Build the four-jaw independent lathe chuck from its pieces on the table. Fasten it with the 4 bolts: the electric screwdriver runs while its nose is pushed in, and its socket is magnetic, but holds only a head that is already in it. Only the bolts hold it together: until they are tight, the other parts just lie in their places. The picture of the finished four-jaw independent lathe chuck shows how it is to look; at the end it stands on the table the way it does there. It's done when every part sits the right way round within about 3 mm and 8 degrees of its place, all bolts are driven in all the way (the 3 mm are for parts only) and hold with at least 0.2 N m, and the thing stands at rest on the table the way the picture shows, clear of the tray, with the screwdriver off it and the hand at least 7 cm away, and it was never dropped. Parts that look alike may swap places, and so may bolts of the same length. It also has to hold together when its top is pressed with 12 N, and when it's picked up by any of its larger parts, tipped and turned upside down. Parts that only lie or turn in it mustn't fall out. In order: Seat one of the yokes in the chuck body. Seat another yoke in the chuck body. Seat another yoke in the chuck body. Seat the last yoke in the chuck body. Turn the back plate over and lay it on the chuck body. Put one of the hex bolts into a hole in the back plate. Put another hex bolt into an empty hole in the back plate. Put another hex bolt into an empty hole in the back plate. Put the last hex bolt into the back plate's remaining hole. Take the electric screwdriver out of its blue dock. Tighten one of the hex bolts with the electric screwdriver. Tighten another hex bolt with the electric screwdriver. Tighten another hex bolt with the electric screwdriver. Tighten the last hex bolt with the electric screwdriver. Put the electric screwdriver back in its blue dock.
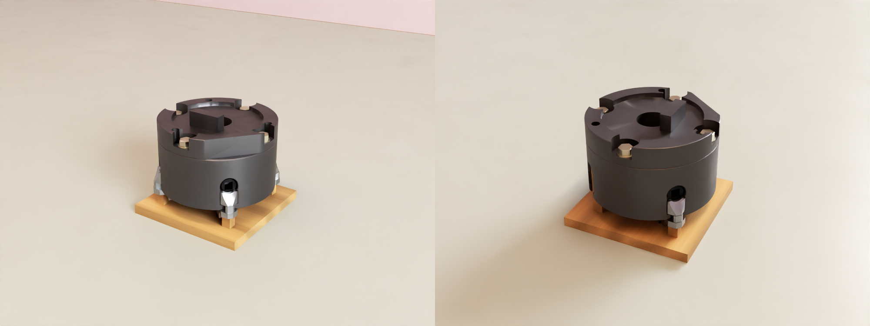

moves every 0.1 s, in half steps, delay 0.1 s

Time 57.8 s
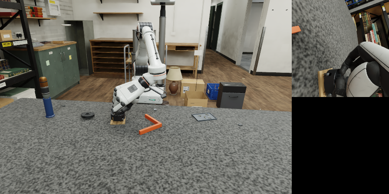C521 R465611474454583532433492426003t525549653i526583655m509564589r486560580l469560572e499512573

Rt501496501i500501500
hold
Rt501496501
R499498503
R499494503t501497501i500501500
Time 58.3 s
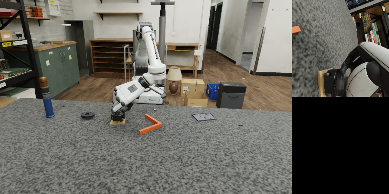C521 R465610474454583532433492426006t525547653i526584655m509564589r486560580l469560572e499512573

R499488503t500498502
R499482503497498499500i499502500m500499502r500499501l500499501
R499478503494498494500t499502501i499503501m500499508r500500505l501497504
R497474504492500489500t499502500i499503501m500497510r500498505l501495506
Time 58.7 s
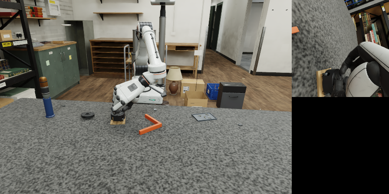C521 R465609474454583531434491426010t525544654i526585655m509564589r486560580l469560572e499511575

R496472502489500488500t499501500m500498511r500498510l500499506
R499474503488498486500m500500503l500499504
R499480503491498487500m500500503r500499506l501500502
R499486503493500490500m500500503r500500503l501500502
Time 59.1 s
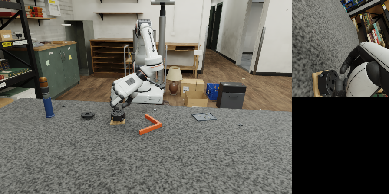C521 R466603474463590524434492426009t524545654i525588656m509562600r486557590l469556580e496507582

R499492503m500500503r500500503l501500502
R499496503499500498500m500500503l500500502
Rm500501503l500500503
hold
